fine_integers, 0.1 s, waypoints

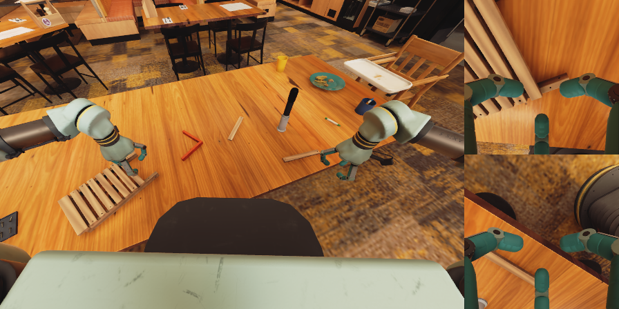R 407 -382 91, 0 1 -100, -49 87 1, 46, tips 0 -31 133, 27 16 133, -26 16 132. L 404 376 91, 0 0 -100, 86 -51 0, 46, tips 0 31 133, 27 -15 133, -27 -15 133. Base. Camera 101 -5 595, 58 2 -81, 2 -100 0
40686,-38244,9086,-8000,30379,192,4597,0,-3129,13287,2683,1558,13263,-2640,1558,13237,40450,37636,9097,-27245,-15579,42,4589,0,3097,13268,2691,-1533,13290,-2685,-1526,13275,0,0,0

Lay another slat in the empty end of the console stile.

40621,-38077,9196,-7988,30361,46,4550,0,-3071,13210,2634,1569,13248,-2691,1552,13200,40437,37811,9013,-27280,-15631,80,4609,0,3113,13271,2704,-1532,13282,-2698,-1526,13267,107,-226,8
